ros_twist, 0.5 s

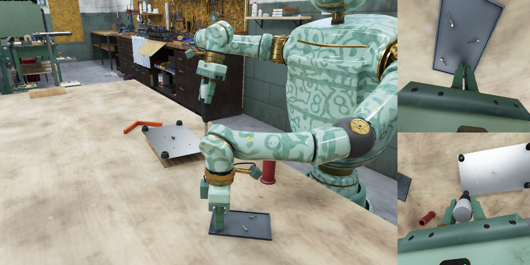R 481 -189 985, 26 0 -96, 0 -100 0, 31. L 640 157 775, 0 1 -100, 56 83 1, 6. Base. Camera 958 655 1251, -44 -82 -37, -88 48 -2

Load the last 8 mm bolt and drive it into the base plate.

right_twist: {linear: {x: 0.000, y: 0.000, z: 0.000}, angular: {x: 0.00, y: 0.00, z: 0.00}}
right_gripper: {position: 0.000}
left_twist: {linear: {x: -0.002, y: 0.001, z: 0.001}, angular: {x: 0.00, y: 0.00, z: 0.23}}
left_gripper: {position: 0.011}
cmd_vel: {linear: {x: 0.000, y: 0.000}, angular: {z: 0.000}}
